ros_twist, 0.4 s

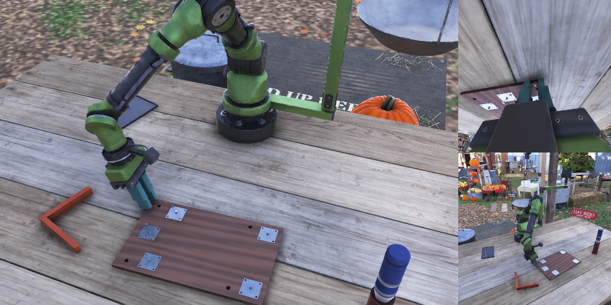R 378 -105 784, -2 32 -95, -100 -7 0, 17. Camera 966 331 1502, -72 -29 -64, -36 93 -1

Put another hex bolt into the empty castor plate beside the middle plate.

twist: {linear: {x: 0.000, y: -0.018, z: -0.009}, angular: {x: 0.17, y: 0.02, z: 0.00}}
gripper: {position: 0.017}
